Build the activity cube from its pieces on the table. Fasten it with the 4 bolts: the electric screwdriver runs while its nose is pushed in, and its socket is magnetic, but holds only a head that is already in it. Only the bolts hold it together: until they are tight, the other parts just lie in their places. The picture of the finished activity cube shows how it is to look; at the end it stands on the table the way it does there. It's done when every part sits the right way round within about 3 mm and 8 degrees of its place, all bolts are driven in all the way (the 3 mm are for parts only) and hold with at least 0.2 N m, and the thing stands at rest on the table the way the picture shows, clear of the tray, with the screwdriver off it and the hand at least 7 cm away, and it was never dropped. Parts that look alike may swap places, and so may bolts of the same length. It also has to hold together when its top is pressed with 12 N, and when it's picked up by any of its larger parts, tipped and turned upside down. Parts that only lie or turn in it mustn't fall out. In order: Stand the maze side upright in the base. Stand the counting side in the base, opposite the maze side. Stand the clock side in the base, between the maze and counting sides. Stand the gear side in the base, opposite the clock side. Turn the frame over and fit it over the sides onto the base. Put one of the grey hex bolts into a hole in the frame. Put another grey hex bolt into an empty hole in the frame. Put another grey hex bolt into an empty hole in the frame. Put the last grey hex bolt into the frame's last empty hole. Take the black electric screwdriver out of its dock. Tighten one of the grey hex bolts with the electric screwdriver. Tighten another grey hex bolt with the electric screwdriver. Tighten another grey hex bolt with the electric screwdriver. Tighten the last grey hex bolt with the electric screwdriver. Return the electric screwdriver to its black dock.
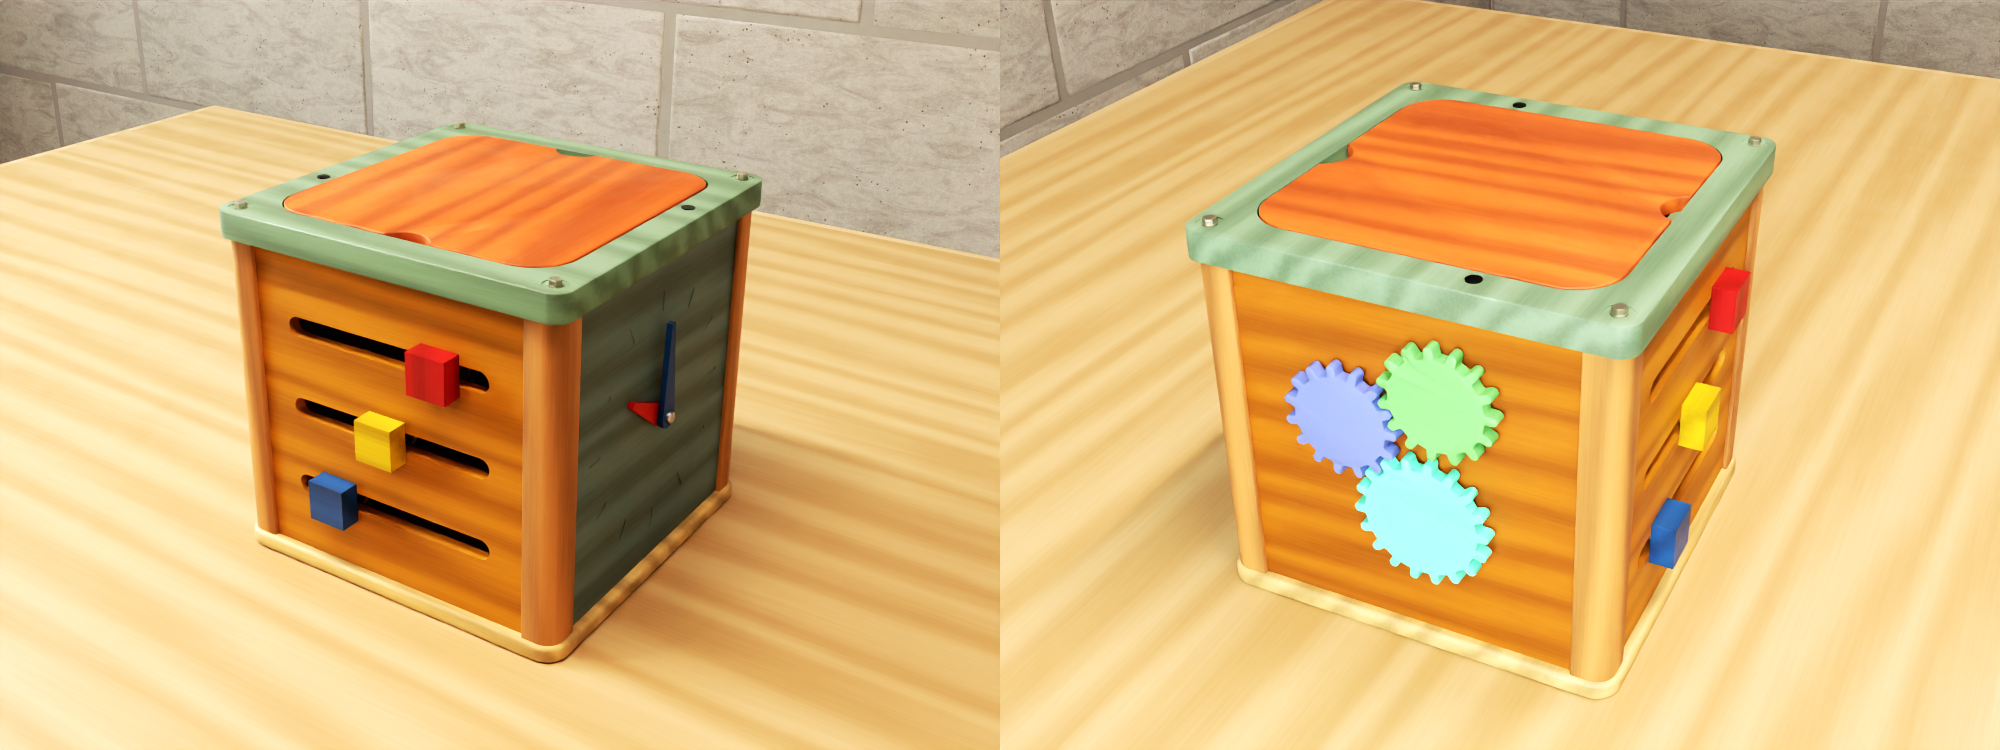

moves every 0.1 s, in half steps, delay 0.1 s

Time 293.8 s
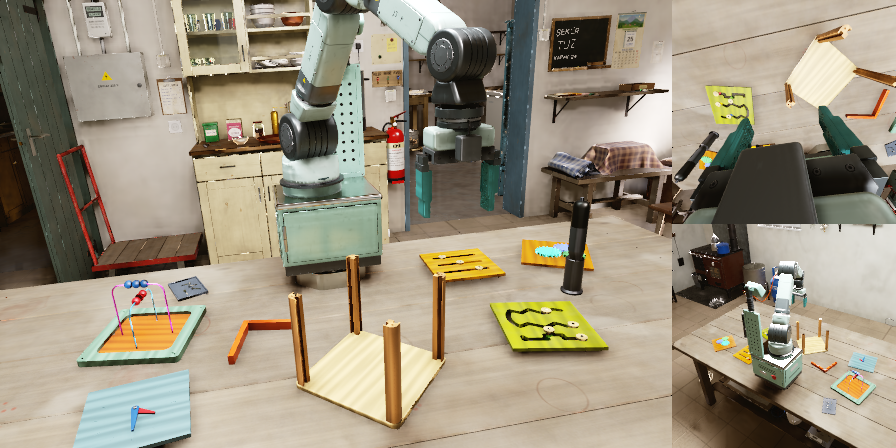C519 R544558423500600501401500484094e507464487

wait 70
R502502499500498500460
R514510503500488500460
R533522506500474500460
R555540512500460500460
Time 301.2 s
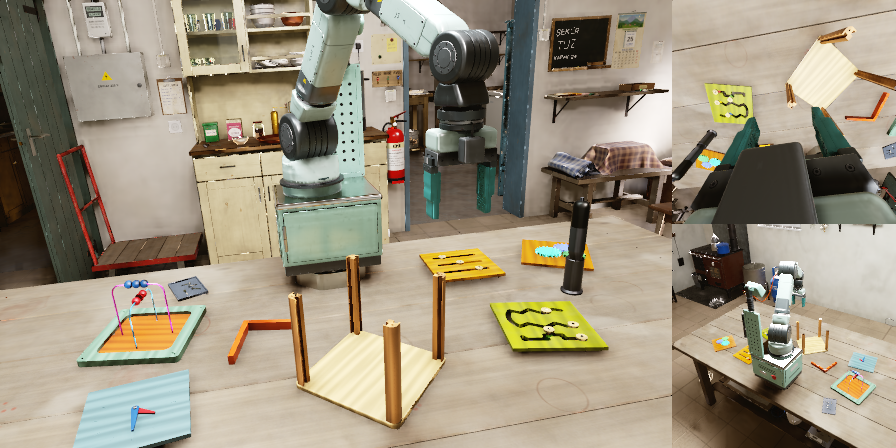C519 R545559424500600501402500478069e507465486

R571556516500454500471
R580568521500452500500
R583572523500454500500
R581572525500458500500
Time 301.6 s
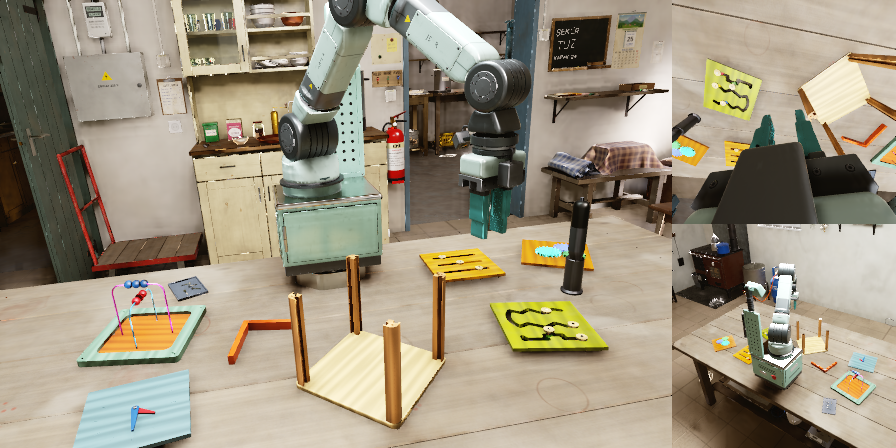C519 R560571427499600501415500448033e514471482

R579572530500460500500
R575572530499460498500
R571578532499462498500
R570582534499464498500
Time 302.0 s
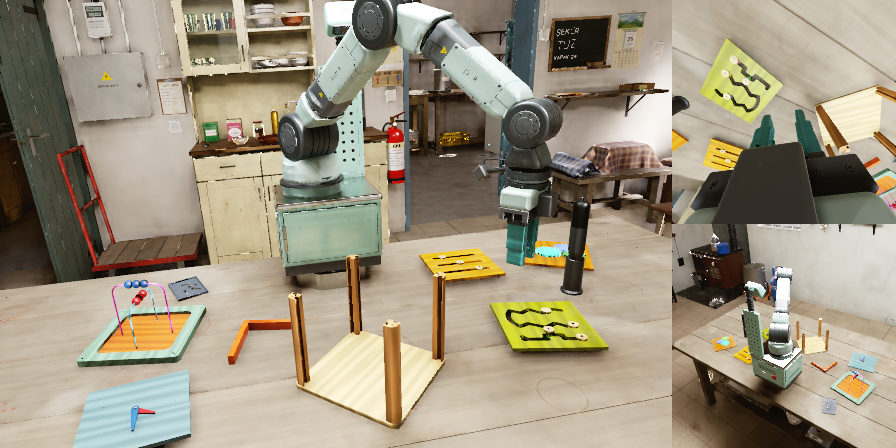C519 R576587433499600501434500425033e524481478

R567584538500464500500
R563586537500464500500
R555588534499466498500
R545594531499468498500
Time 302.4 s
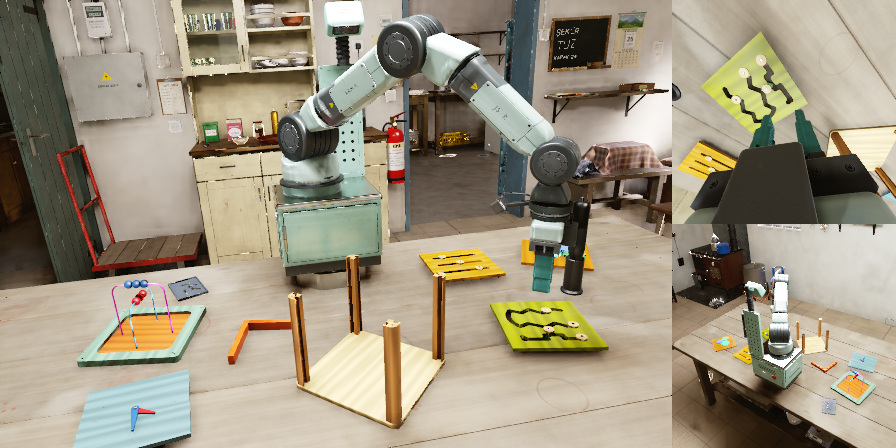C519 R590604440499600501455500411033e535493475

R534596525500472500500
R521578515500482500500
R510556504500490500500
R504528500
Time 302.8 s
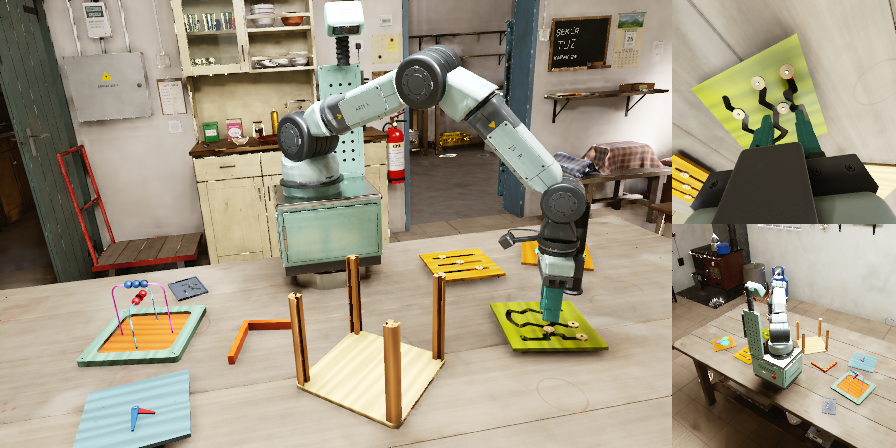C519 R596622445498600501471501404033e543507474

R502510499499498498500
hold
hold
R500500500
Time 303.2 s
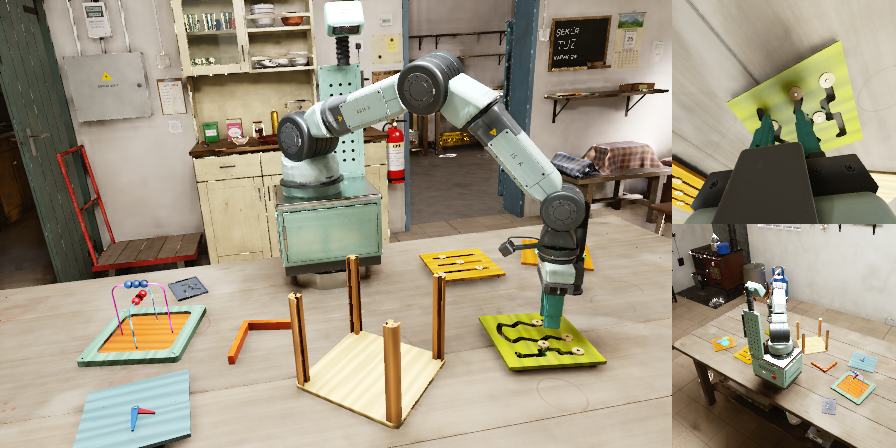C519 R596624445499600501472500404033e544510474

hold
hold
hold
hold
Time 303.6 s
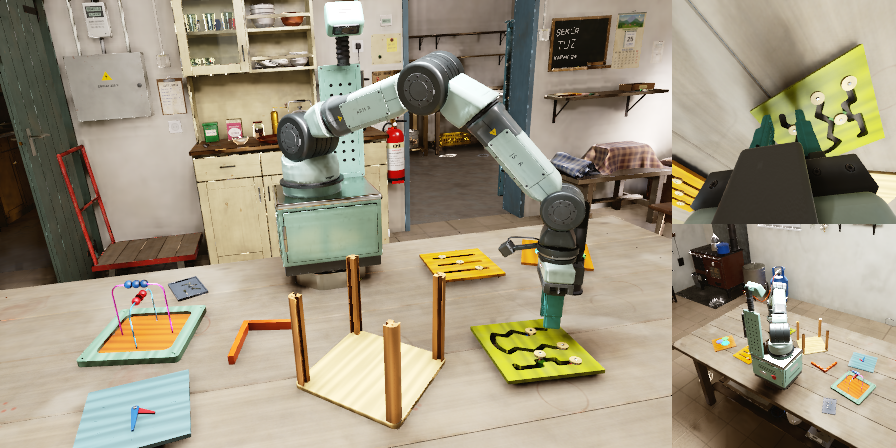C519 R596624445499600501472501404033e544510474

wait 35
R499498498
R492488486500496500500
R482478471500492500500
R467476446500488500500
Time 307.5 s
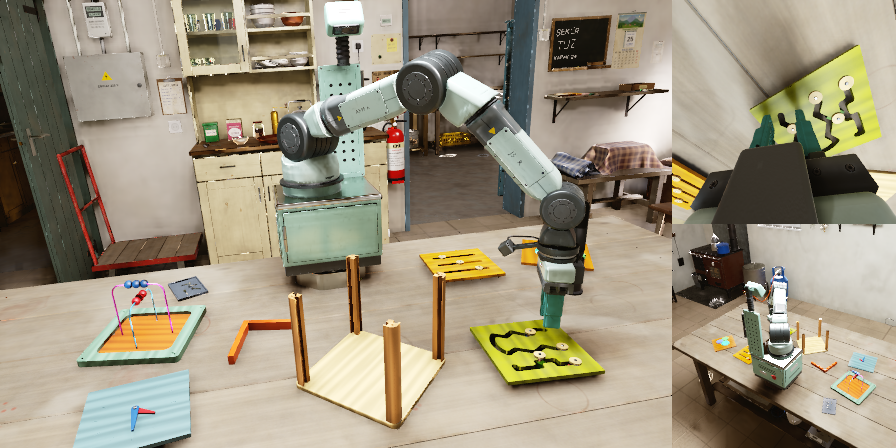C519 R595623443499600501474500403033e543510473

R455480426500486500500
R448492420500484500500
R452508431500484500500
R467524455
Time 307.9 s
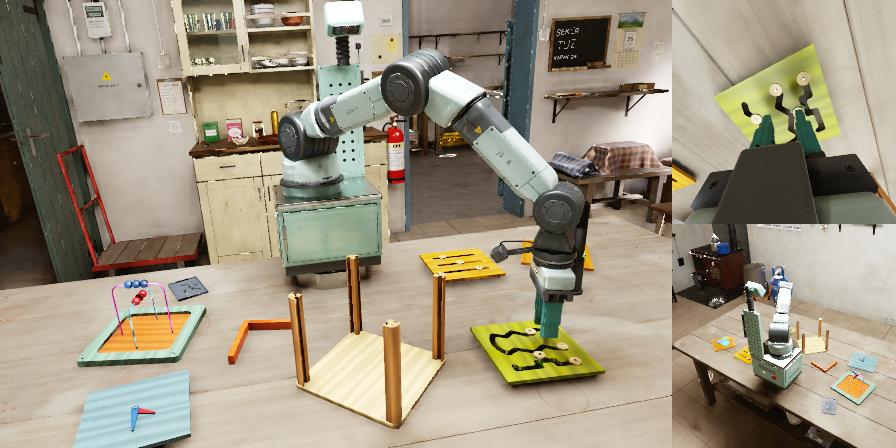C519 R586620429499600501484501401033e535509466

R485530480500494500500
R499522498
hold
R500500500
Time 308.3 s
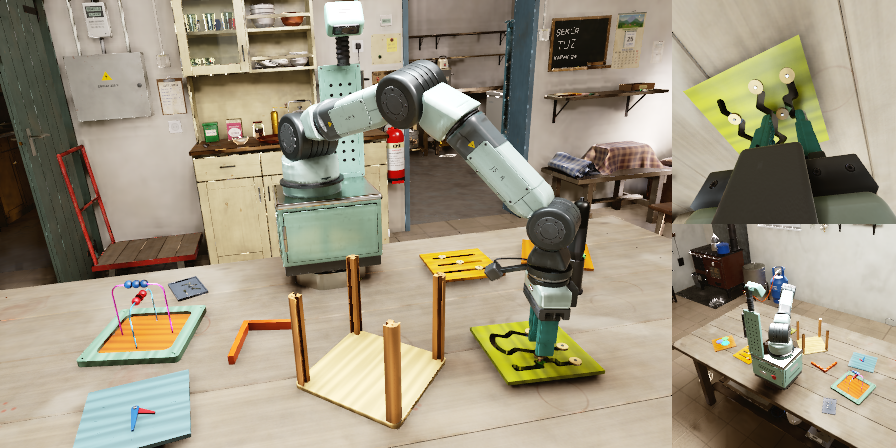C519 R583624425499600501488501401033e533514462

hold
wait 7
R501506502
R503518501498500501500
R503524501
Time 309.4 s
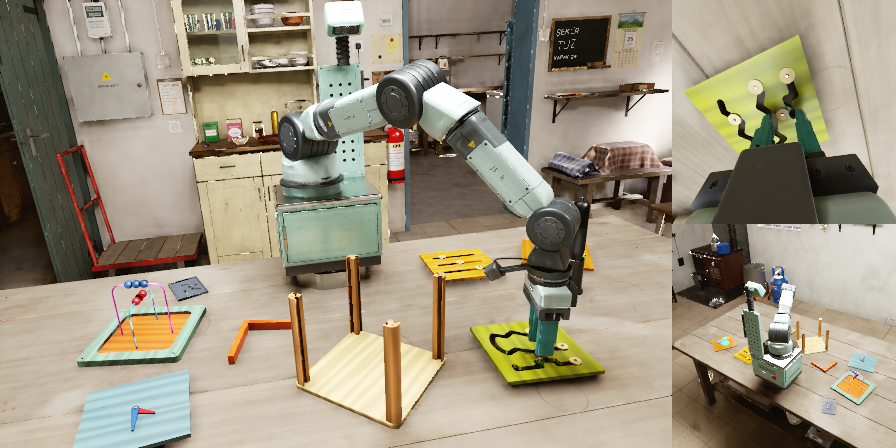C519 R583625425499600501488501401033e533514463

R503522501
R501514502499500498500
hold
R500502500
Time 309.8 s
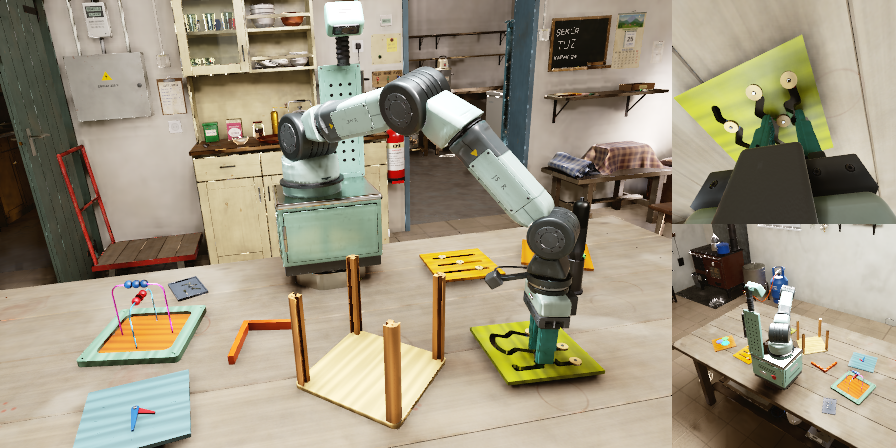C519 R583629425499600500488500401033e534517463

hold
R500500500500500500487
hold
hold
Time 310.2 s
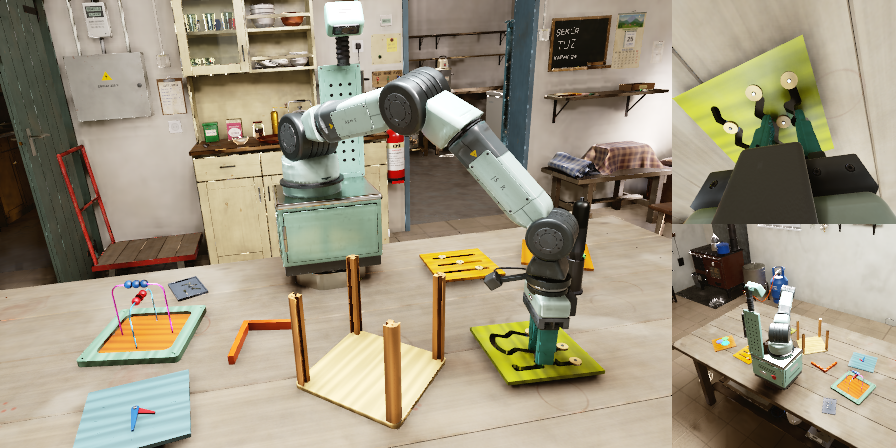C519 R583629425499600500488500401033e534517462

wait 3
R500502500
hold
R500504500
R502506499
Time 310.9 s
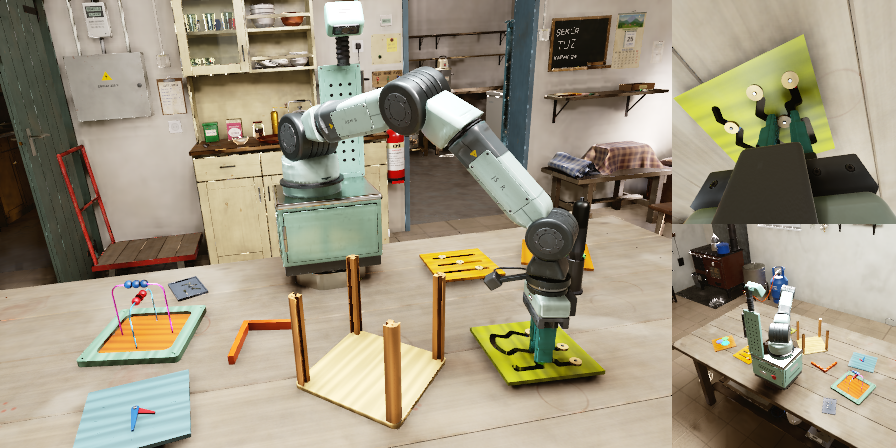C519 R583629425499600500488500401020e534517462

R502506499500500500496
hold
R500504500500500500480
R502500499
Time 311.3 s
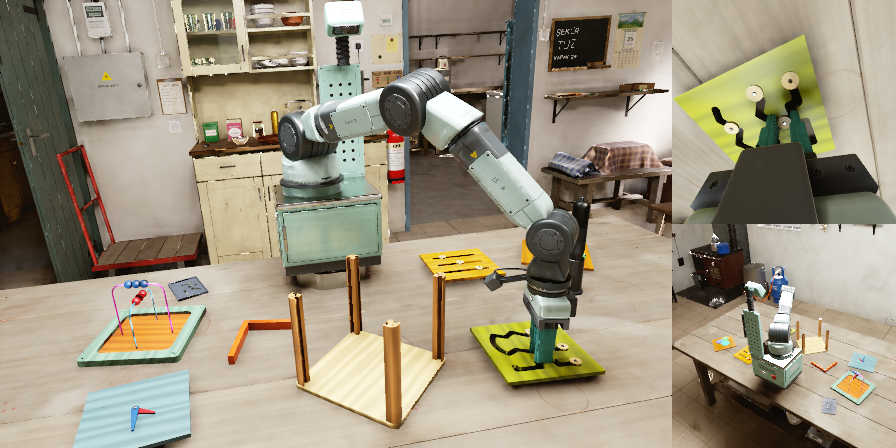C519 R584629425499600500488500401020e534517462

hold
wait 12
R500496500
R500478500500502500500
R499452498500504500500
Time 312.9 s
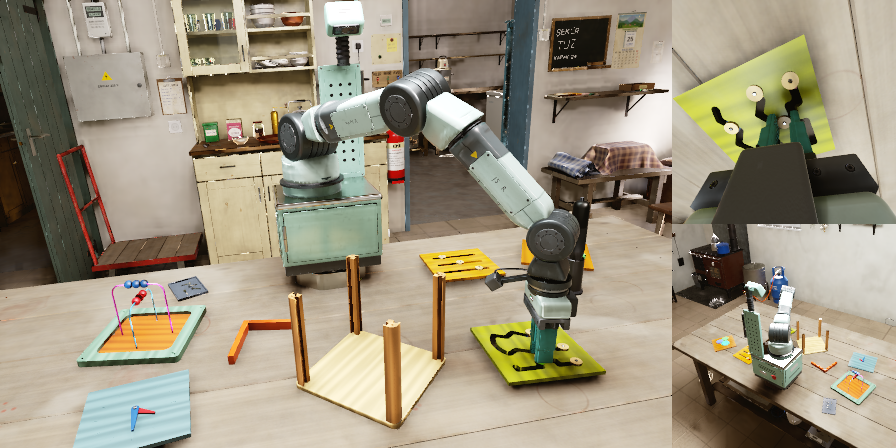C519 R584629425499600500488500401019e534517462

R497422497500510500500
R491404499500514500500
R482394499500520500500
R476388495500524500500
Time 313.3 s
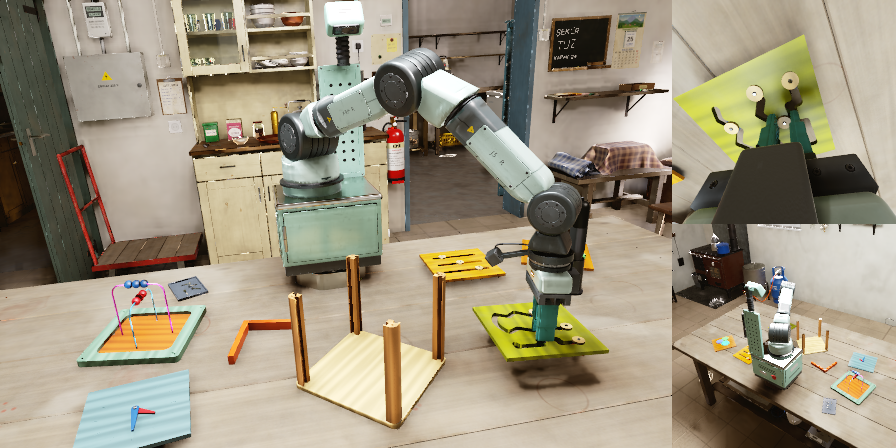C519 R583616425499600500482500402019e532507465

R467394492503528501500
R462398492503532501500
R455402490502534499500
R451402490500538500500
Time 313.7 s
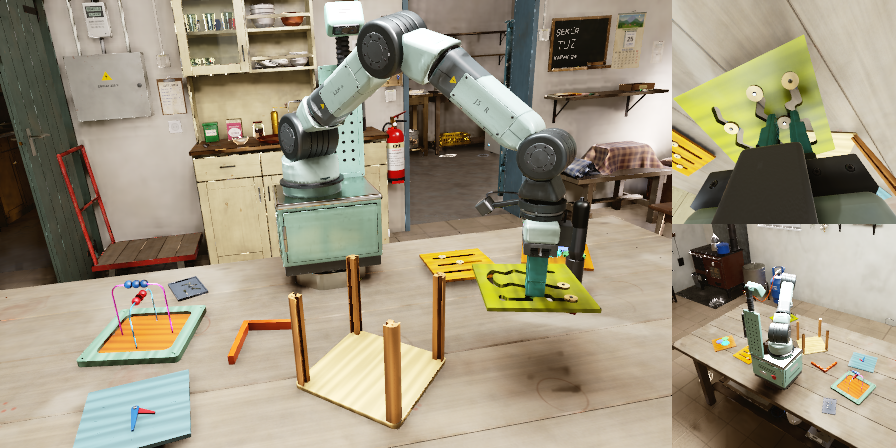C519 R576593423499600500463500407019e524491469

R441404487500542500500
R435410488501546502500
R426418489502550499500
R419424492502552499500
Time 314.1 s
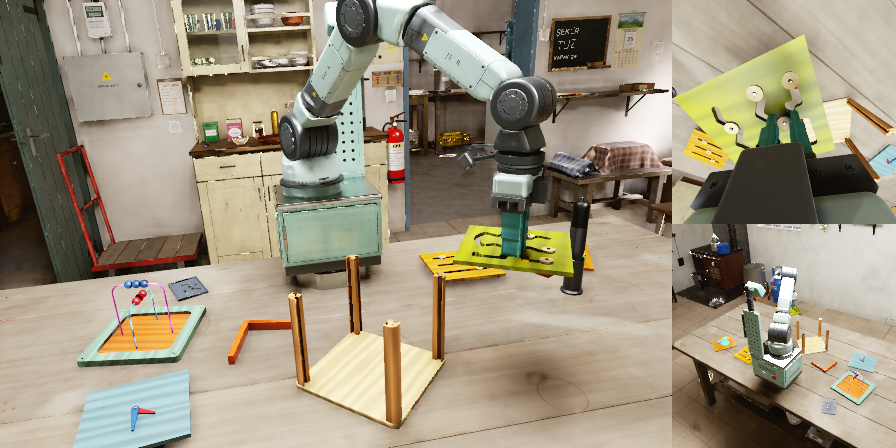C519 R565574421500600500437500422019e516478475

R414432496502556499500
R408436496501562502500
R404450502501566502500
R400462508501568502500
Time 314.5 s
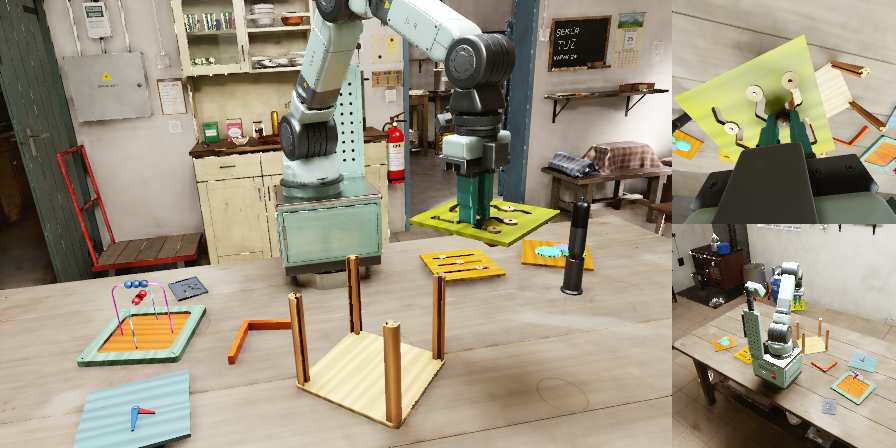C519 R547559420500600501411500454019e506467482

R396478516502572499500
R395490519502576499500
R395508523500578500500
R397526529500580500500
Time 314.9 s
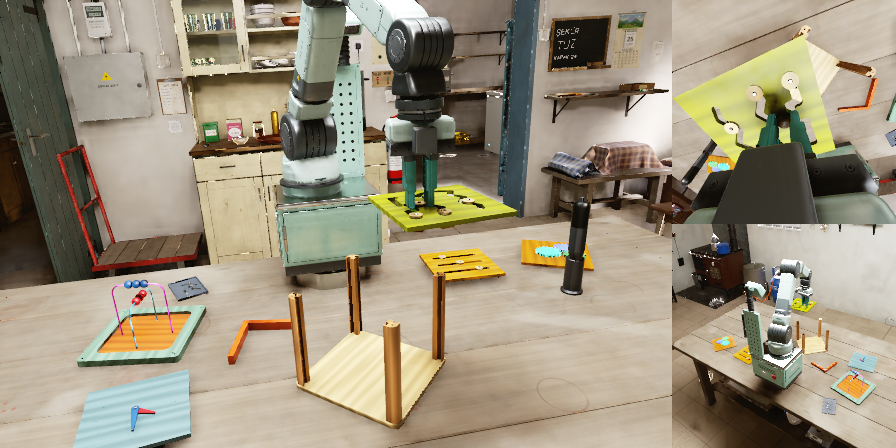C519 R526554423500600501400500503019e498460491

R411552530502574499500
R425570528502568499500
R443584523501558502500
R459588517501546502500
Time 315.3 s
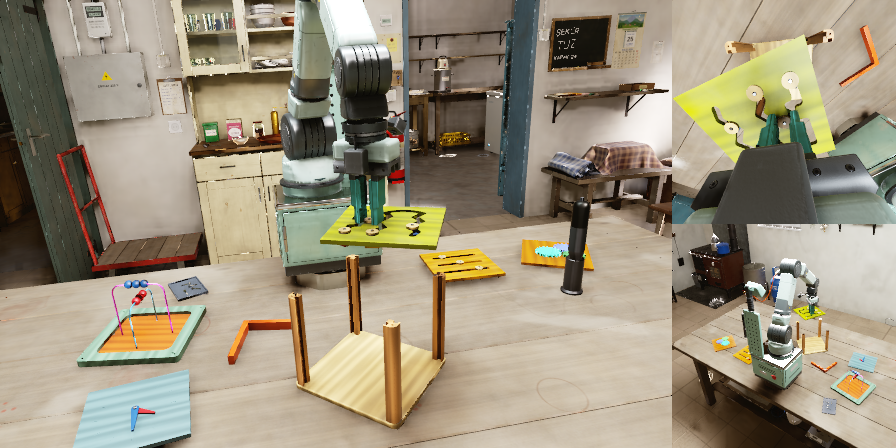C519 R508563428501600501416500554019e494458493

R480578510500528500500
R491556506500512500500
R501530502500504500500
hold
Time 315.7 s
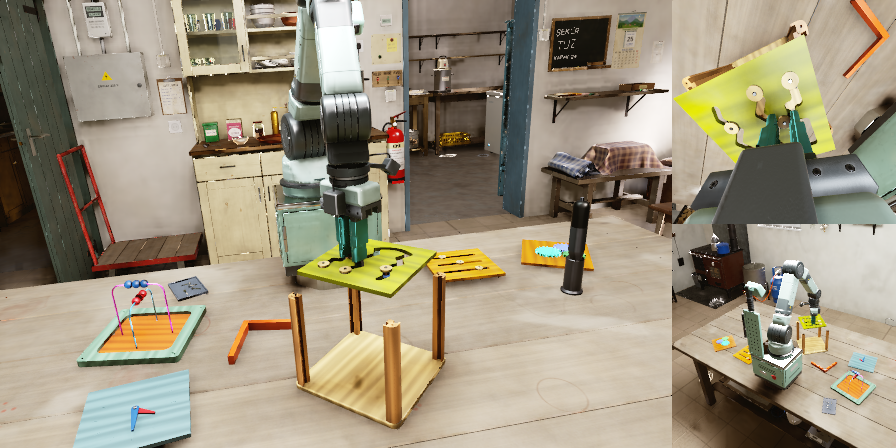C519 R502579431501600501431500572019e496462487

hold
hold
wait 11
R499502498
R499506498
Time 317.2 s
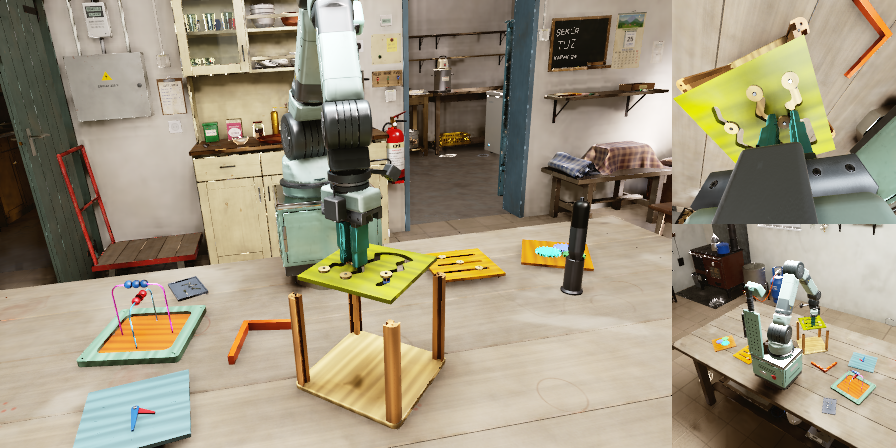C519 R502580431501600501431499573019e496462486

R499510498
R499512498
R499512498498500501500
R499510498
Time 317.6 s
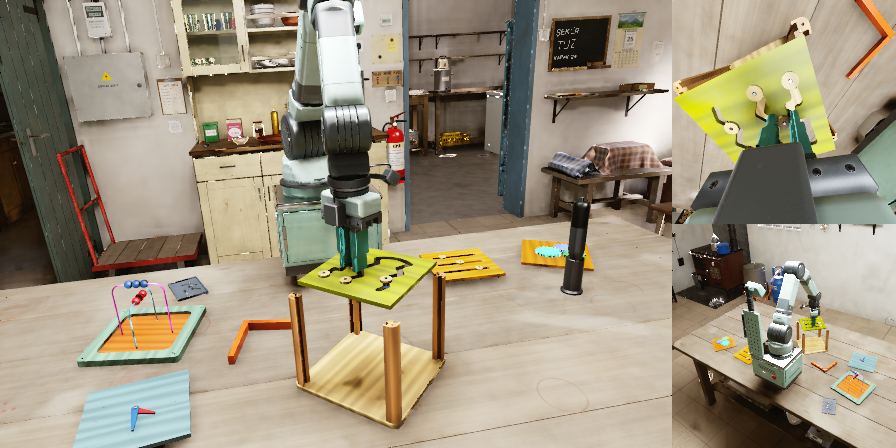C519 R502583430501600501431499573019e496463484

R499510498
R499512498
R501512497
R500508500
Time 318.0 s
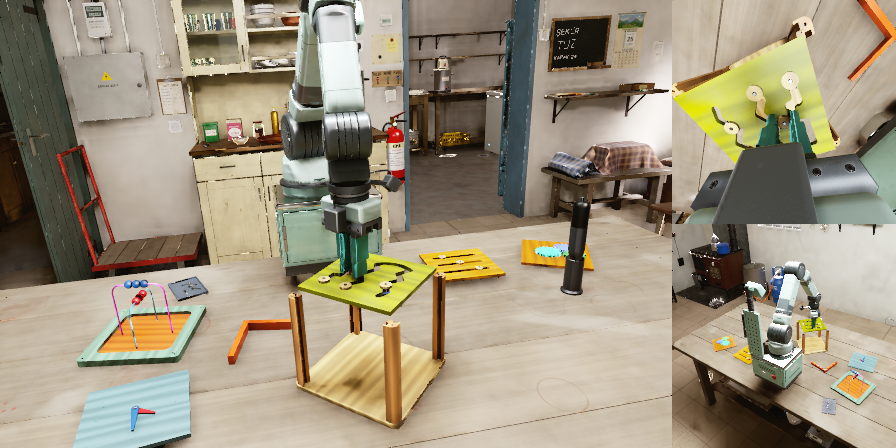C519 R502585430500600501431500573019e497464483

R500506500
R500506500
R500506500
R500504500
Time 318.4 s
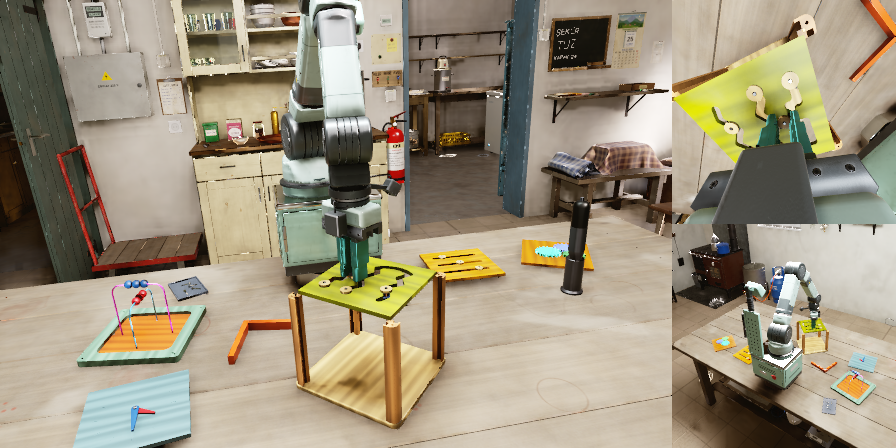C519 R502587430500600501431500573019e497465482

R498504501
R498506501
R500500500500500500500
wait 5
R498500501
hold
hold
R500498500
hold
hold
hold
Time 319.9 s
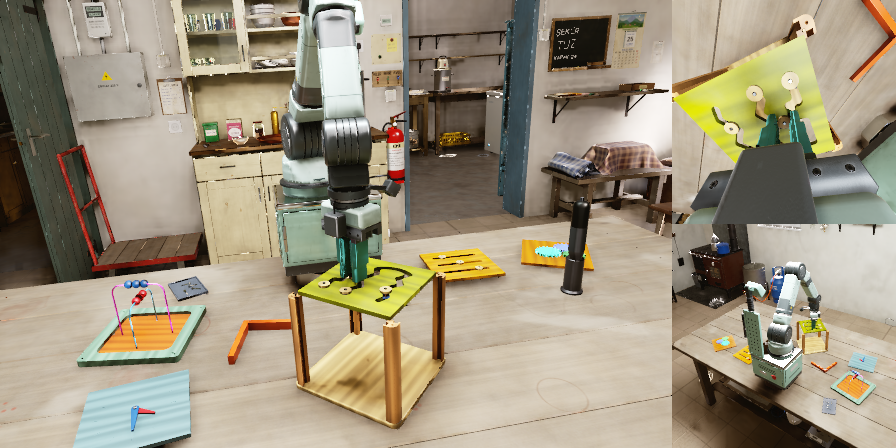C519 R502587430501600500431500573019e497465482

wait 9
R500500500500500500521
hold
hold
hold
hold
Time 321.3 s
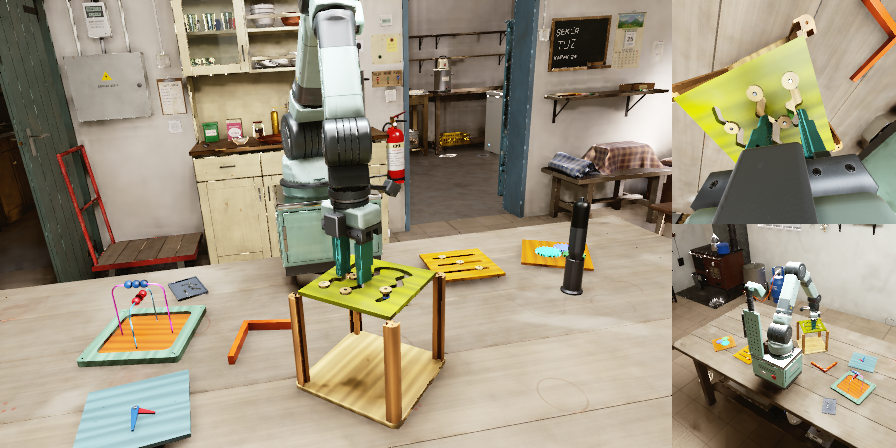C519 R502587430501600500431500573040e497465482

hold
R500496500501498502500
R502478499496492506500
R504460500492482512500
R511450506486468523500
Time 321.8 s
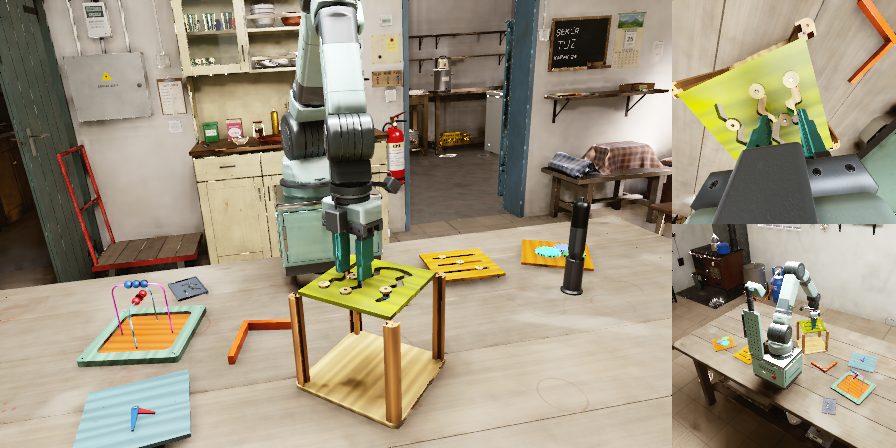C519 R502584430498600499429500570040e498464483

R517452510482456535490
R527458513478450541500
R528470515479452543500
R529478518481452544500
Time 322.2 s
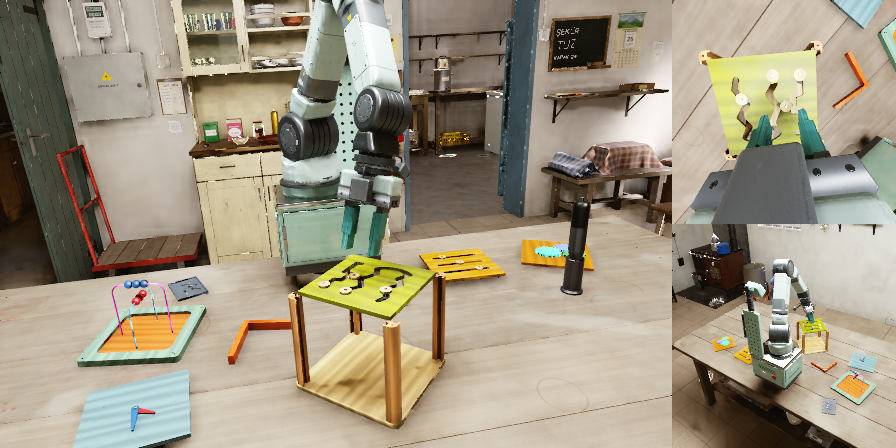C519 R506575432477596481412488546032e506459496

R531484522483452548500
R528490525485454549500
R530494527487456553500
R529496525487458553500
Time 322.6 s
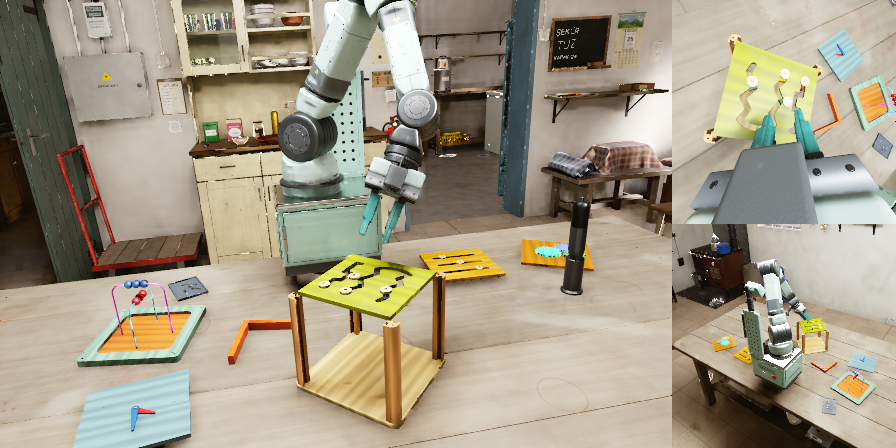C519 R511572437457580459410460518030e521460509

R529500525488460555500
R528506527488464557500
R528510527488466557500
R528516527489468558500
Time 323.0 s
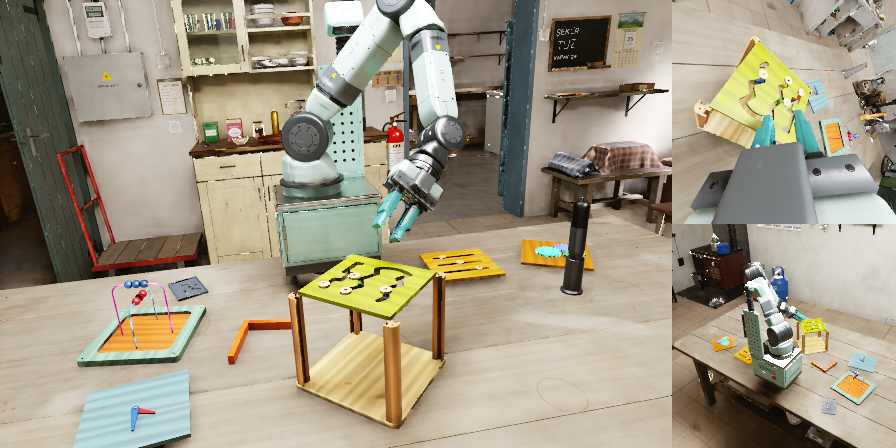C519 R518572442444556439430429500030e539470521

R526522526490472560500
R523530525490476560500
R521538524490480560500
R514546518491484558500
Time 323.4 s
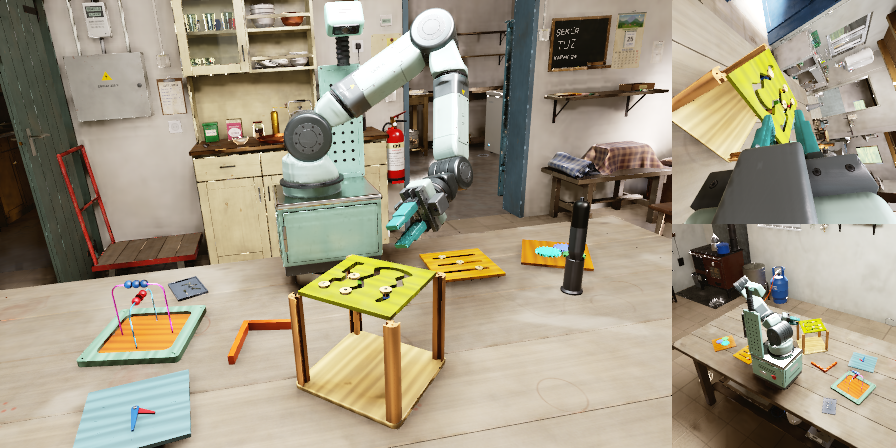C519 R523577447440525424467406495030e557489532

R506548509490486549500
R496540495493492535500
R493530488496496521500
R494514490499498509500
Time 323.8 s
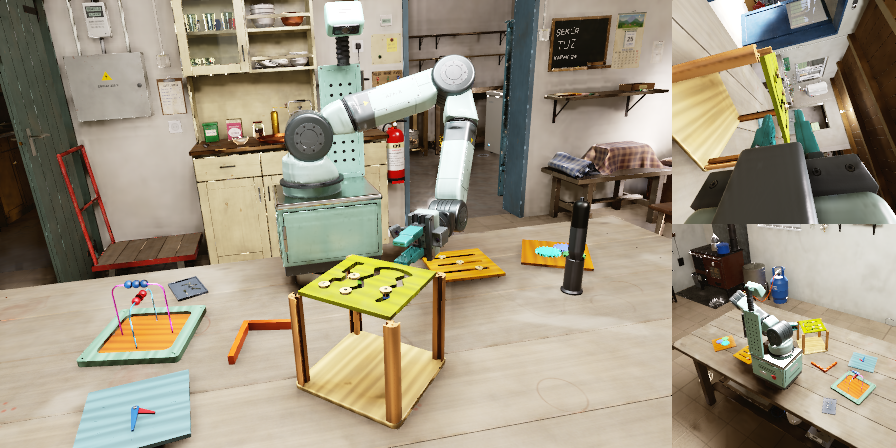C519 R524586448442501419498400500030e569514536

hold
hold
hold
hold
R500500500
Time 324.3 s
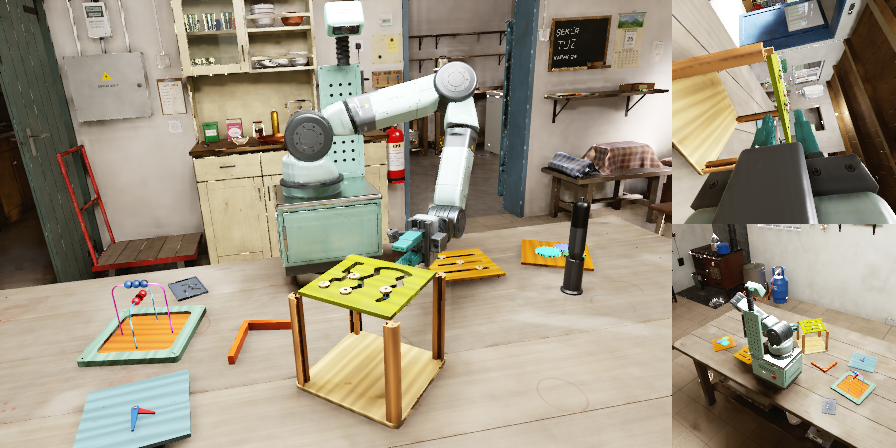C519 R523587447443500418500400500030e570517536

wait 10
R496500495
R490502487
R482502477
R478502472
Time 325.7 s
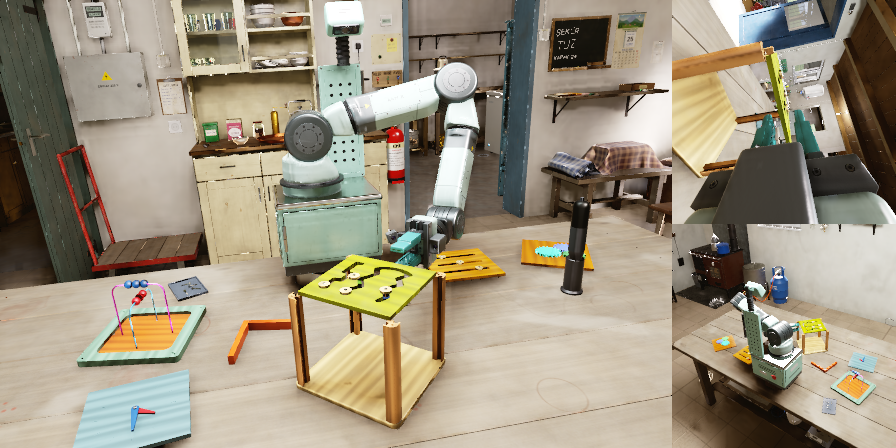C519 R522587445443500418500400500030e570518535

R478502472
R482502477
R487502484
R494500491
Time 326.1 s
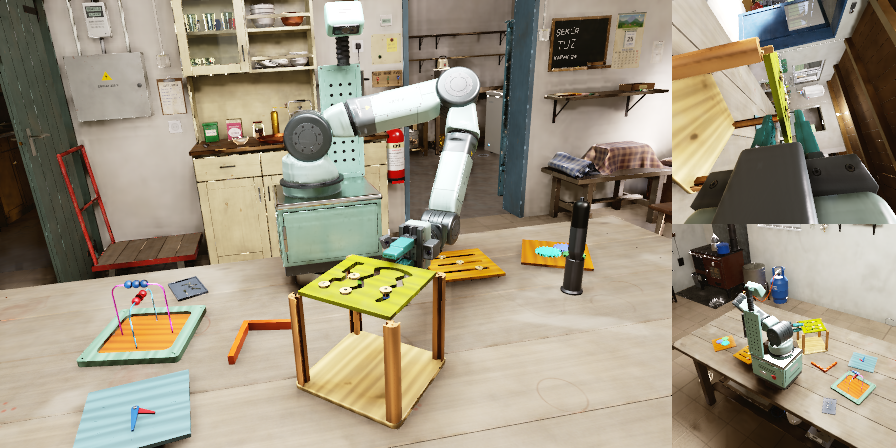C519 R518587440443500418500400500030e570520531

hold
R500500500
R500500500500500500470
hold
hold
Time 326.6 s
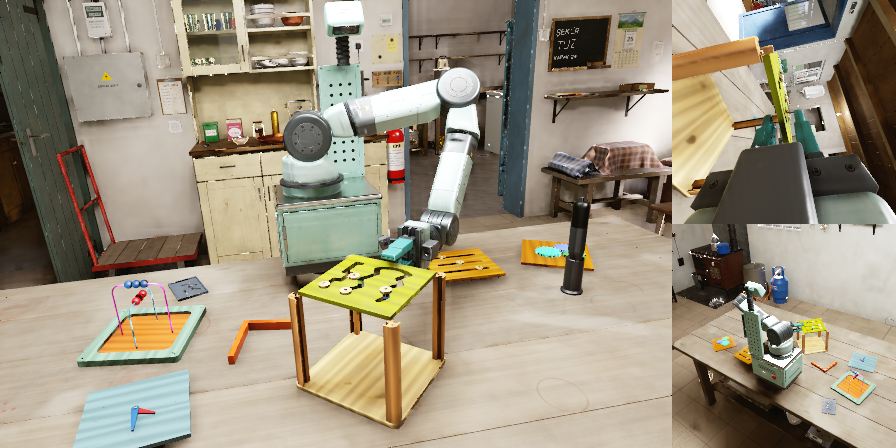C519 R517587439443500418500400500030e570521530

hold
hold
hold
hold
hold
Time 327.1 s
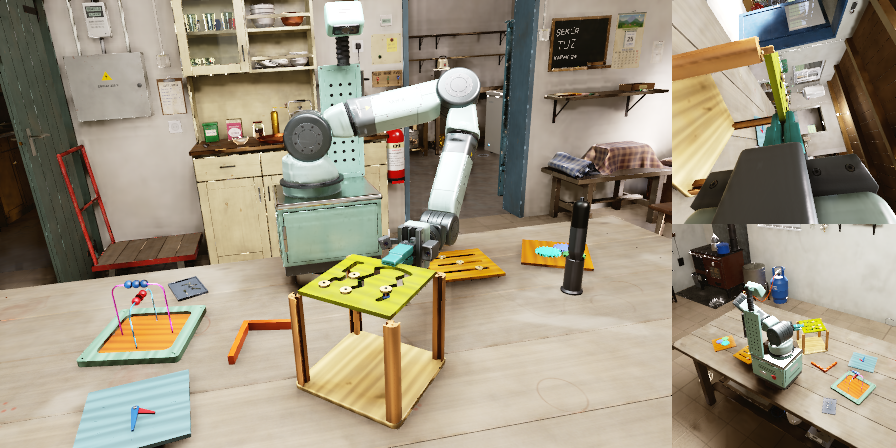C519 R517587439443500418500400500007e570521530

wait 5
R500494500502500499500
R500480500507502495500
R503460497513504490500
R511440491521508483500
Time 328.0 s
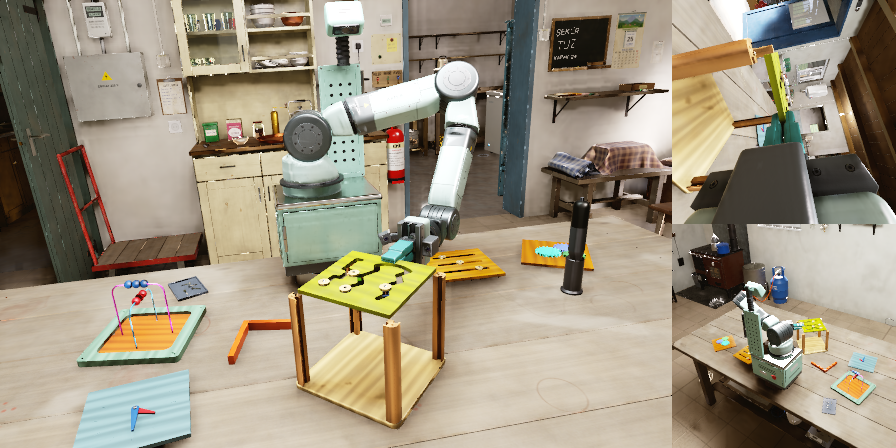C519 R517585439442505419498400496007e570517530

R519428484528512478500
R523424476530518473500
R522426469532522472500
R522428465531524470500
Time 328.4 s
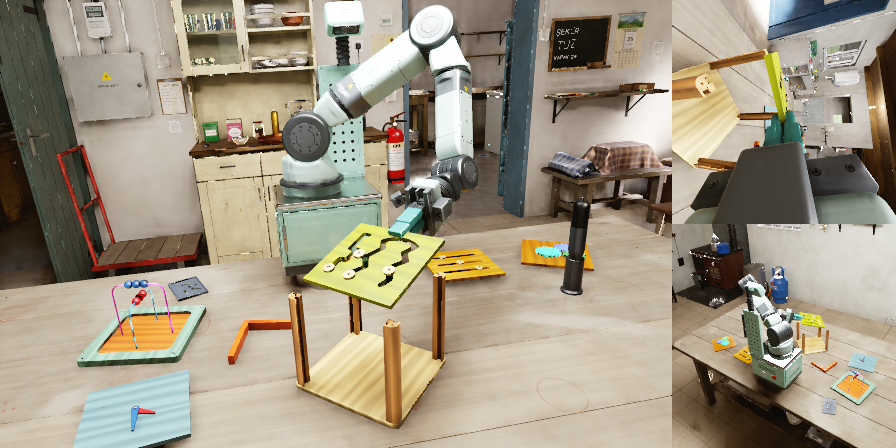C519 R521570435437531429479405477007e556488524

R522434463530524468500
R517436456527528465500
R512444454525528466500
R509448453524530464500
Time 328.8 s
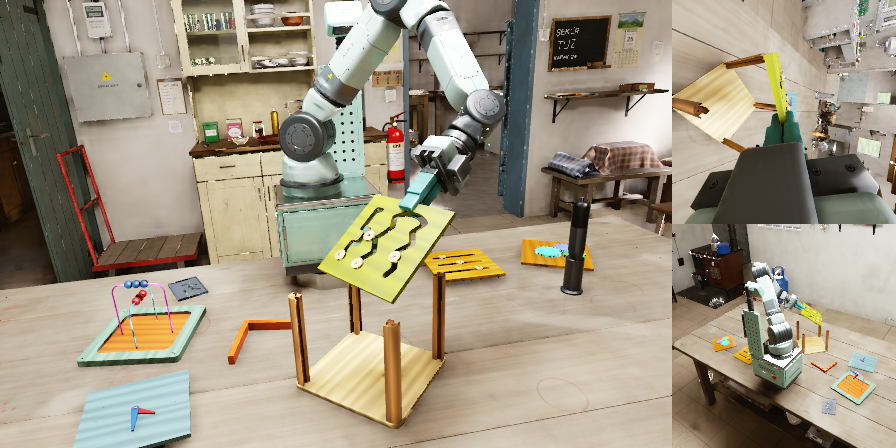C519 R525557428436560452452420465007e535469512

R506454457524530462500
R501460459519532462500
R495464461516534461500
R489468463514536460500
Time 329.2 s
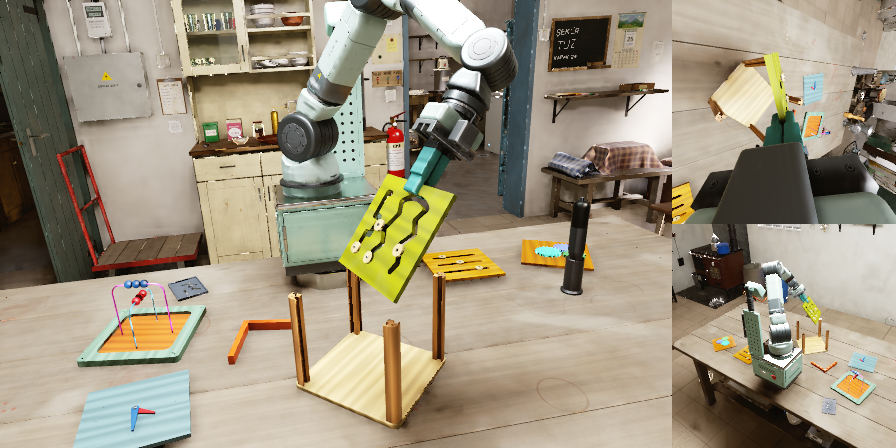C519 R526548419448582477424443468007e524465501

R485474469511536459500
R481478473508538456500
R476484479504538457500
R474490485502540456500
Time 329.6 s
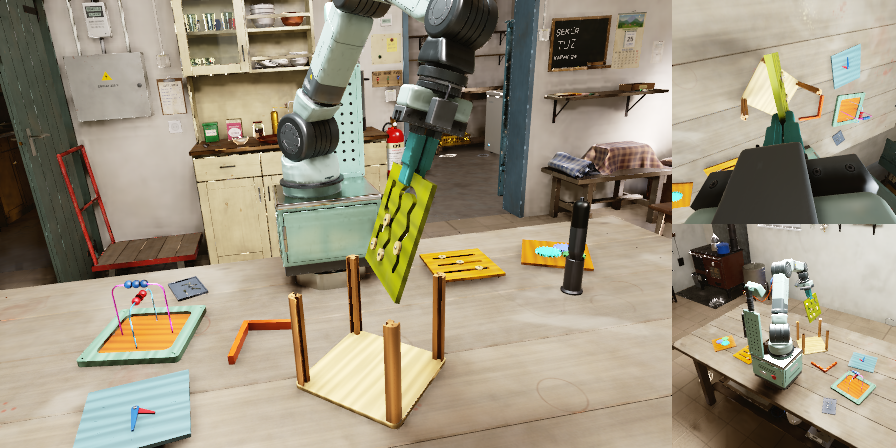C519 R523543413473596495405472487007e515465492

R474496495499542455500
R470502506496544454500
R474506515493544455500
R477514524490544459500
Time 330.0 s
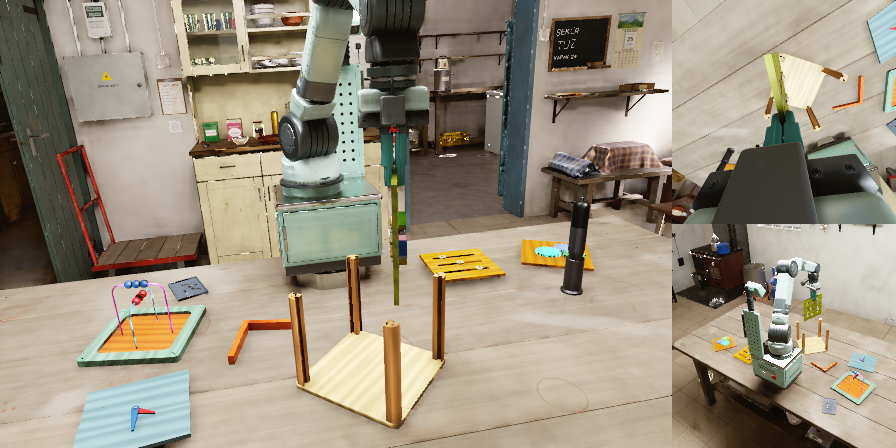C519 R518542413504600498402504517007e504461491

R482520531486544460500
R489528537484542461500
R494532537484538466500
R495530530487528477500
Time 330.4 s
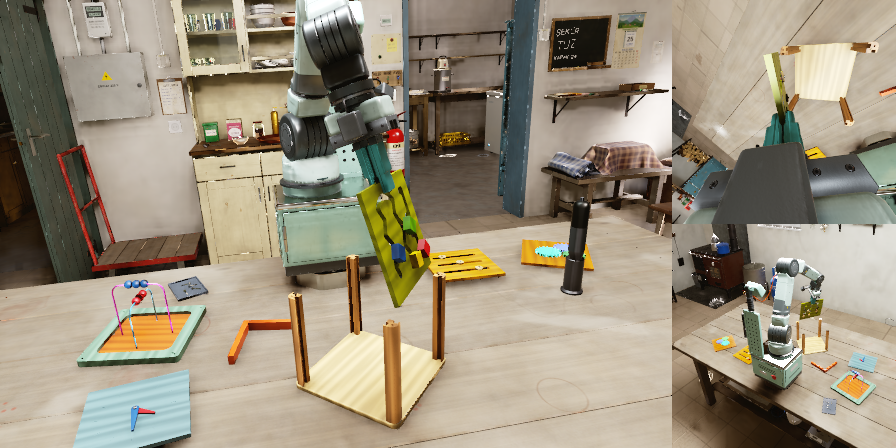C519 R515547419530594482417535544007e493454501

R499522518493516488500
R499512509
hold
hold
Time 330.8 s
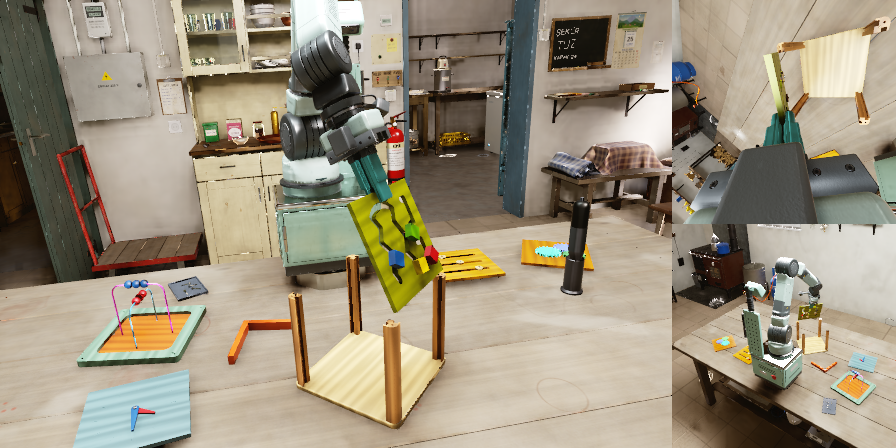C519 R515551423535590474425544550007e490452505

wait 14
R500500500
R498504496497500499500
R498506494
R498508496
